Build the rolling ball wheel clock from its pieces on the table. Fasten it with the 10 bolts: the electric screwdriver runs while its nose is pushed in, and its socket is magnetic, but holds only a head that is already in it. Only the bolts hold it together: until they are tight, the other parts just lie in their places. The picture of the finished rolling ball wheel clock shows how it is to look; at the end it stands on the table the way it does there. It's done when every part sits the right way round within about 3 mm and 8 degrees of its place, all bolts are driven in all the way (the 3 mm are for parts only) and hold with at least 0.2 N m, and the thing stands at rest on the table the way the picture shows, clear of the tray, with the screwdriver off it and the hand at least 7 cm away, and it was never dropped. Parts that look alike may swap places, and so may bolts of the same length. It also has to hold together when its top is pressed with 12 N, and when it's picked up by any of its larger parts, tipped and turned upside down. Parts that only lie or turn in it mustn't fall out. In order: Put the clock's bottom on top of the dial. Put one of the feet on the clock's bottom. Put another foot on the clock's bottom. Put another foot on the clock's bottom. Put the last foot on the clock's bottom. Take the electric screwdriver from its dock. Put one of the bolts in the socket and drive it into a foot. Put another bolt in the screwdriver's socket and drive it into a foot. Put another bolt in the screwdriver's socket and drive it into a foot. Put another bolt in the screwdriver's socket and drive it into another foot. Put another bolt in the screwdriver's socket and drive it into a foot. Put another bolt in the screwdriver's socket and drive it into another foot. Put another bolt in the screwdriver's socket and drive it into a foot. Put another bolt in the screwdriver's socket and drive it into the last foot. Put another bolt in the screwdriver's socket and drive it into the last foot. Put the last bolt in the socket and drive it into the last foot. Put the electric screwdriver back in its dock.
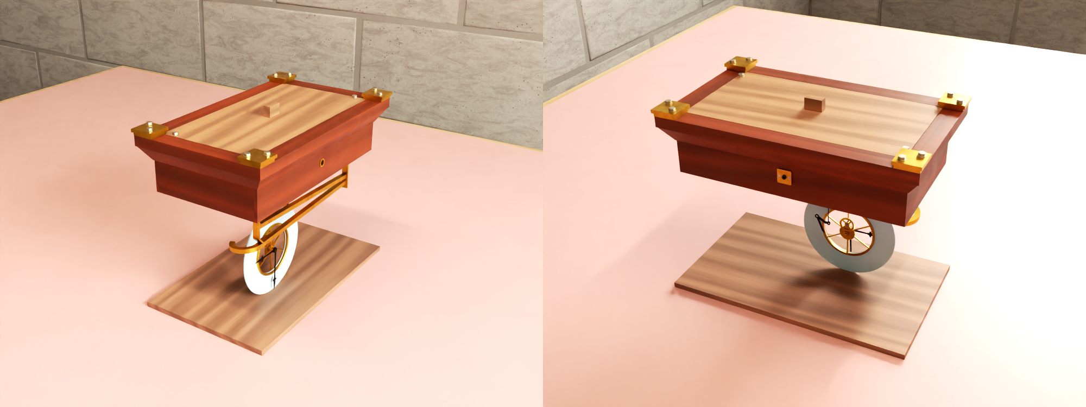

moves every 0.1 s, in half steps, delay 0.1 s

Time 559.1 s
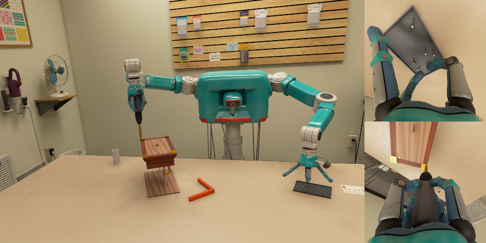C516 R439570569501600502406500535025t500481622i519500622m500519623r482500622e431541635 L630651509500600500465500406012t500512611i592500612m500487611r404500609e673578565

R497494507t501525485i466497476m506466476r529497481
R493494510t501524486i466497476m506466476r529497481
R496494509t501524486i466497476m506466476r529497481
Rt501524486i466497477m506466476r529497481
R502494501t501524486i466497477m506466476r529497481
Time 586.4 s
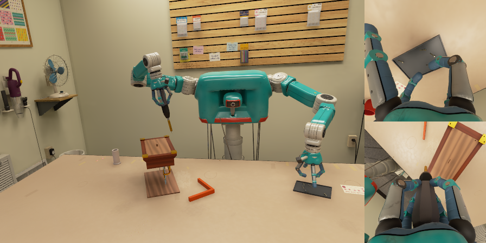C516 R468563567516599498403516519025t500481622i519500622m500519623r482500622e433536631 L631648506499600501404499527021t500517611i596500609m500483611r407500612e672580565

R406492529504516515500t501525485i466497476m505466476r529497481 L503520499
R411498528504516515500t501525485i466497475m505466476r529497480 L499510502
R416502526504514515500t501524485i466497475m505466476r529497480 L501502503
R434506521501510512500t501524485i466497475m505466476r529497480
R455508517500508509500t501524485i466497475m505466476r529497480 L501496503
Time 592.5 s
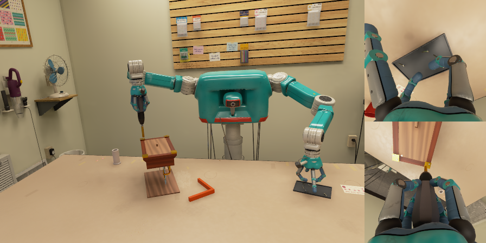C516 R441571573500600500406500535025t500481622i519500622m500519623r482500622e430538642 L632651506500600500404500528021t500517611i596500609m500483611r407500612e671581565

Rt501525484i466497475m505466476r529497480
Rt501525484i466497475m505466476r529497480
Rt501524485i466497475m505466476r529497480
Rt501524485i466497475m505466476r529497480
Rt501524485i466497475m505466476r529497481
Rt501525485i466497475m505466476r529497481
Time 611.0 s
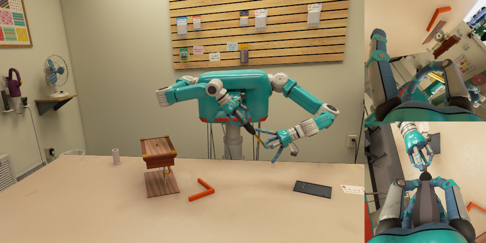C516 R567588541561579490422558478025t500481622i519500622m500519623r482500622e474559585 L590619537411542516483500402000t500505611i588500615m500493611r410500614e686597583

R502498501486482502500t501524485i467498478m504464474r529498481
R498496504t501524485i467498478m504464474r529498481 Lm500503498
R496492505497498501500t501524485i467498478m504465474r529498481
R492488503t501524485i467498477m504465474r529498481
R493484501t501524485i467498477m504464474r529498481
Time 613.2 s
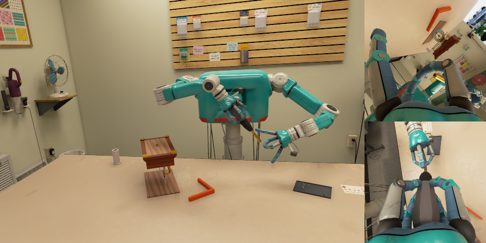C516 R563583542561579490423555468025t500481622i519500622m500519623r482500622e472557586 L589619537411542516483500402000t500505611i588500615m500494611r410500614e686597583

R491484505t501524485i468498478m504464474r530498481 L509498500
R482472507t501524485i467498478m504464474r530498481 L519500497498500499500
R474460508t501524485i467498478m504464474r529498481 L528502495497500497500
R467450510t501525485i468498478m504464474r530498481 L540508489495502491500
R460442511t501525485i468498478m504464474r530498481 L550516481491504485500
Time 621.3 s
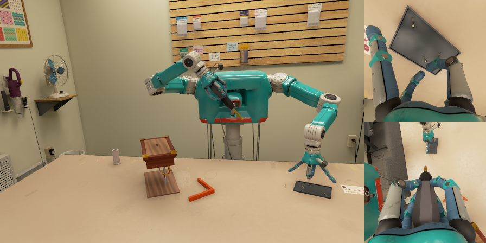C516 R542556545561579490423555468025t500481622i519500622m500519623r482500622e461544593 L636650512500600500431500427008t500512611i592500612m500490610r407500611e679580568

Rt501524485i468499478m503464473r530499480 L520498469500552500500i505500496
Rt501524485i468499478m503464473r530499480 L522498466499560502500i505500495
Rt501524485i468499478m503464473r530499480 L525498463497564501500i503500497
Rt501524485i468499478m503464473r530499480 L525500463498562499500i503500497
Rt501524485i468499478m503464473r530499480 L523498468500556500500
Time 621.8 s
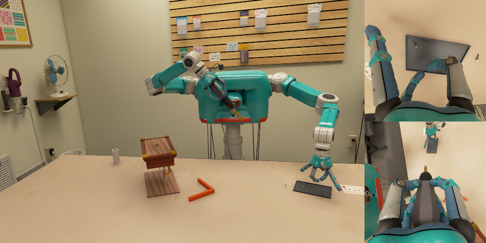C516 R542556545561579490423555468025t500481622i519500622m500519623r482500622e461544593 L643651503500600500404500473009t500511611i593500611m500489611r404500609e673579565

Rt501524485i468499478m503464473r530499480 L520498474500548500500i503500497
Rt501524485i468499478m503464473r530499480 L514496482498534499500i503500497
Rt501524485i468499478m503464473r530499480 L507496490498520499500
Rt501524485i468499478m503464473r530499480 L503496497500510500500
Rt501524485i468499478m503464473r530499479
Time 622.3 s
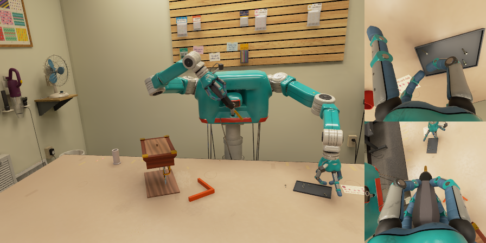C516 R542556545561579490423555468025t500481622i519500622m500519623r482500622e461544593 L646651497500600500400500506009t500511611i592500612m500489611r404500609e669579563

Rt501524485i468499478m503464473r530499479
Rt501524485i468499478m503464473r530499480
Rt501524485i468499478m503464473r530499480
Rt501524485i468499478m503464473r530499480
Rt501524485i468499478m503464473r530499479
Rt501524485i468499478m503464473r530499479
Rt501524485i468499478m503464473r530499479
Rt501524485i468499478m503464473r530499479
Rt501524485i468499478m503464473r530499479
Rt501524485i468499478m503464473r530499479
Rt501524485i468499478m503464473r530499479
Rt501524485i468499478m503464473r530499479
Rt501524485i468499478m503464473r530499479
Rt501524485i468499478m503464473r530499479
Rt501524485i468499478m503464473r530499479
Rt501524485i468499478m503464473r530499479
Rt501524485i468499478m503464473r530499479
Rt501524485i468499478m503464473r530499479
Rt501524485i468499478m503464473r530499479
Rt501524485i468499478m503464473r530499479
Rt501524485i468499478m503464473r530499479
Rt501524485i468499478m503464473r530499479 Lt500498500i504500496m500502500
Rt501524485i468499478m503464473r530499479 L500494500500506500500t500499500i504500497m500502499r501500501
Rt501524485i468499478m503464473r530499479 L496492498500514500500i502500498r503500502
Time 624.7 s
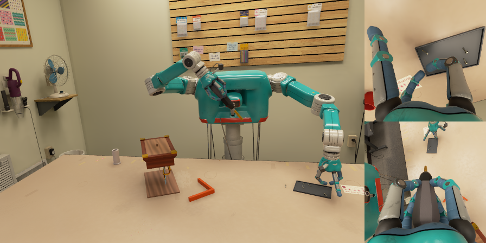C516 R542556545561579490423555468025t500481622i519500622m500519623r482500622e461544593 L646651497500600501400500509007t500510611i593500612m500490611r404500609e669579563

Rt501524485i468499478m503464473r530499479 L491496496500528500500t500499500i501500499m500502499r504500503
Rt501524485i468499478m503464473r530499479 L486504492500540500500r504500503
Rt501524485i468499478m503464473r530499479 L483514488498544499500i497500502r502500502
Rt501524485i468499478m503464473r530499479 L481524487498542499500i497500503m500501500
Rt501524485i468499478m503464473r530499479 L486526492500530500500m500501500r502500502
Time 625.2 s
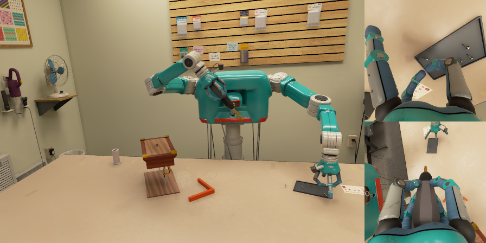C516 R542556545561579490423555468025t500481622i519500622m500519623r482500622e461544593 L643654494500600500409500542004t500509611i592500612m500492610r408500612e661580561

Rt501524485i468499478m503464473r530499479 L491524496500518500500
Rt501524485i468499478m503464473r530499479 L496518498500510500500t500499500i499500500
Rt501524485i468499478m503464473r530499479 L499512502i501500499m500501500
Rt501524485i468499478m503464473r530499479 L499504502i501500499
Rt501524485i468499478m503464473r530499479 L501500503i506500495m500499501r494500495
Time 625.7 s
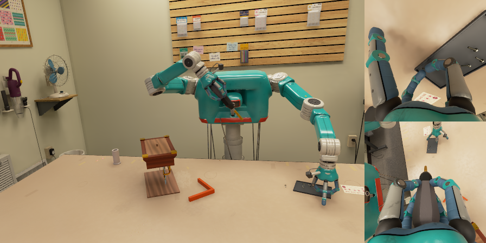C516 R542556545561579490423555468025t500481622i519500622m500519623r482500622e461544593 L641659493500600501414500550002t500508611i591500613m500493610r410500614e655583560

Rt501524485i468499478m503464473r530499479 Lt500500501m500499501
Rt501524485i468499478m503464473r530499479
Rt501524485i468499478m503464473r530499479
Rt501524485i468499478m503464473r530499479
Rt501524485i468499478m503464473r530499479
Rt501524485i468499478m503464473r530499479 L501498503
Rt501524485i468499478m503464473r530499479 L499502502
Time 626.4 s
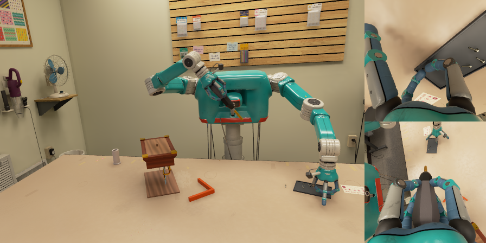C516 R542556545561579490423555468025t500481622i519500622m500519623r482500622e461544593 L641659493500600501413500550003t500509611i596500609m500492611r404500609e655583561

Rt501524485i468499478m503464473r530499479 L499504502
Rt501524485i468499478m503464473r530499479 L499504502
Rt501524485i468499478m503464473r530499479 L503504503
Rt501524485i468499478m503464473r530499479 L505500509
Rt501524485i468499478m503464473r530499479 L508494512
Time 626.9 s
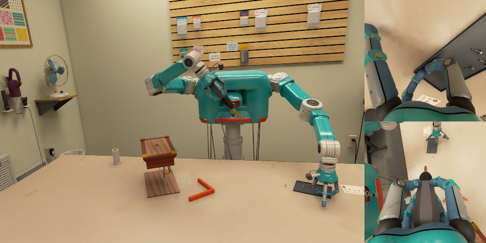C516 R542556545561579490423555468025t500481622i519500622m500519623r482500622e461544593 L642661494500600501413500550003t500509611i596500609m500492611r404500609e655584561

Rt501524485i468499478m503464473r530499479 L508490512
Rt501524485i468499478m503464473r530499479 L512476512t500503499m500497500
Rt501524485i468499478m503464473r530499479 L523460512
Rt501524485i468499478m503464473r530499479 L528456515t500502500
Rt501524485i468499478m503464473r530499479 L528460515
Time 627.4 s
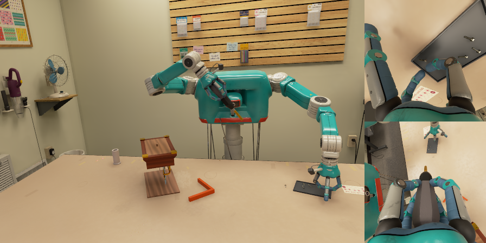C516 R542556545561579490423555468025t500481622i519500622m500519623r482500622e461544593 L646654497501600501413500550008t500511611i596500609m500490611r404500609e667580563

Rt501524485i468499478m503464473r530499479 L519472511
Rt501524485i468499478m503464473r530499479 L508486506
Rt501524485i468499478m503464473r530499479
Rt501524485i468499478m503464473r530499479
Rt501524485i468499478m503464473r531499479
Rt501524485i468499478m503464473r531499479
Rt501524485i468499478m503464473r531499479
Rt501524485i468499478m503464473r530499479
Rt501524485i468499478m503464473r530499479
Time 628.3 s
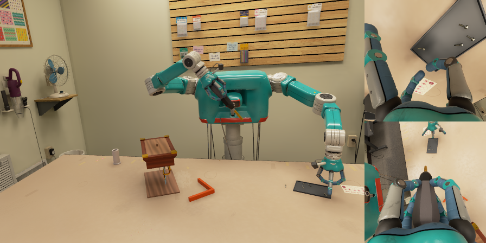C516 R542556545561579490423555468025t500481622i519500622m500519623r482500622e461544593 L649651498500600501413500550008t500511611i596500609m500489611r404500609e671578564

Rt501524485i468499478m503464473r531499479
Rt501524485i468499478m503464473r531499479
Rt501524485i468499478m503464473r531499479
Rt501524485i468499478m503464473r531499479
Ri468499478m503464473r531499479
Ri468499478m503464473r531499479
Ri468499478m503464473r531499479
Ri468499478m503464473r531499479
Ri468499478m503464473r531499479
Ri468499478m503464473r531499479
Ri468499478m503464473r531499479
Ri468499478m503464473r531499479
Ri468499478m503464473r531499479
Ri468499478m503464473r531499479
Ri468499478m503464473r531499479
Ri468499478m503464473r531499479
Ri468499478m503464473r531499479
Ri468499478m503464473r531499479 Lt500497500m500502500
Ri468499478m503464473r531499479 L499494502t500498499i499500501m500502499r501500501
Ri468499478m503464473r531499479 L496492500i497500503m500502499r503500502
Ri468499478m503464473r531499479 L485496494t500499499i496500504m500502499r504500503
Ri468499478m503464473r531499479 L474504489r504500503
Ri468499478m503464473r531499479 L470514484498498499500i499500501
Ri468499478m503464473r531499479 L472522483r502500502
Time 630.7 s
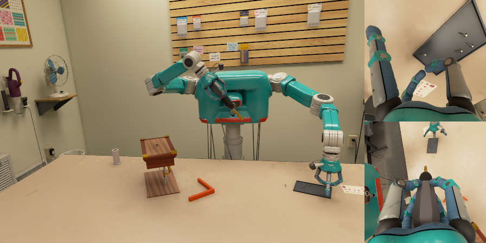C516 R542556545561579490423555468025t500481622i519500622m500519623r482500622e461544593 L644652495500600500413500549003t500508610i593500612m500492610r408500612e665579562

Ri468499478m503464473r531499479 L480524487
Ri468499478m503464473r531499479 L489522491
Ri468499478m503464473r531499479 L496516494499500502500r501500501
Ri468499478m503464473r531499479 L500508500
Ri468499478m503464473r531499479 L499502502
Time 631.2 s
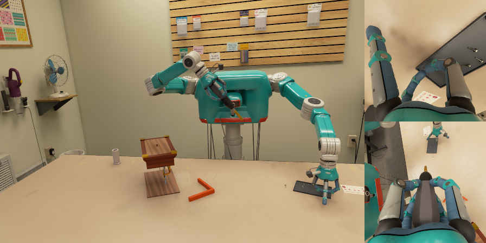C516 R542556545561579490423555468025t500481622i519500622m500519623r482500622e461544593 L641658493500600500413500549003t500508610i593500612m500492610r409500613e655582560

Ri468499478m503464473r531499479
Rm503464473r531499479
Rm503464473
Rm503464473
Rm503464473
Rm503464473
Rm503464473 L501500503
Rm503464473 L503504503
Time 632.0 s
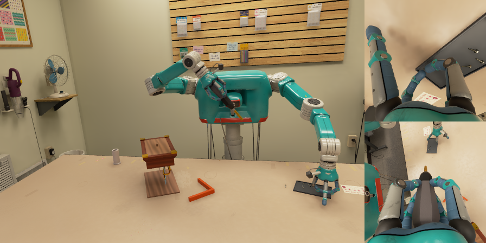C516 R542556545561579490423555468025t500481622i519500622m500519623r482500622e461544593 L641659493500600500413500549003t500508610i593500612m500492610r410500614e654583560

Rm503464473 L503508503
Rm503464473 L501508503
Rm503464473 L502506505
Rm503464473 L506500511
Rm503464473 L508494512
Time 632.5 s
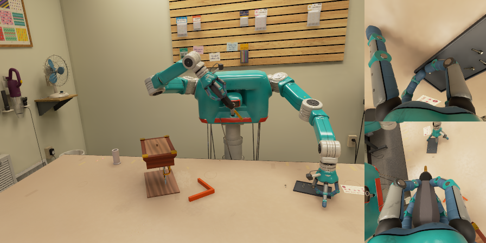C516 R542556545561579490423555468025t500481622i519500622m500519623r482500622e461544593 L642661494500600500413500549003t500508610i593500612m500492610r409500613e655584561

Rm503464473 L508486512
Rm503464473 L512474512r499500499
Rm503464473 L520460513t500501501i502500499m500499501r497500497
Rt501524486m503464473 L527456514500500500500t500502501i503500497m500497501r495500496
Rm503464473 L530460516t500503501i503500497r495500496
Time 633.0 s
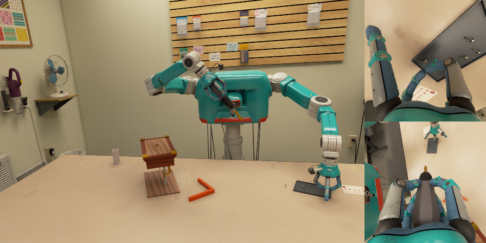C516 R542556545561579490423555468025t500481622i519500622m500519623r482500622e461544593 L646654497500600500413500549004t500509611i593500611m500491610r407500611e668580563

Rm503464473 L521474512i503500497r496500497
Rm503464473 L510488507i502500498
Rm503464473
Rm503464473
Rm503464473 Li502500498
Rm503464473
Rm503464473 Li502500498
